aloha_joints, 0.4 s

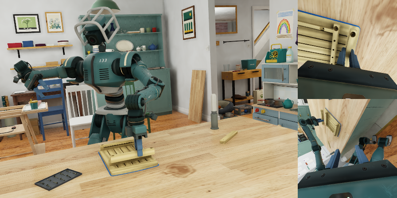R joints 73 72 -61 120 -57 70 45, 376 -172 291, 0 71 -71, 0 -71 -71, 48. L joints 60 44 -49 48 62 -89 -50, 556 469 62, 0 0 -100, 72 69 0, 13. Torso joints 375. Base. Camera 1470 938 447, -90 -40 -16, -39 92 -8
[1.046, 0.771, -0.862, 0.842, 1.086, -1.554, -0.867, 0.12, 1.281, 1.255, -1.073, 2.088, -0.997, 1.228, 0.789, 0.43, 0.375, 0.000, 0.000, 0.000]

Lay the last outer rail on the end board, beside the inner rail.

[1.033, 0.758, -0.863, 0.820, 1.081, -1.530, -0.876, 0.00, 1.280, 1.255, -1.072, 2.088, -0.996, 1.227, 0.787, 0.43, 0.375, 0.000, 0.000, 0.000]
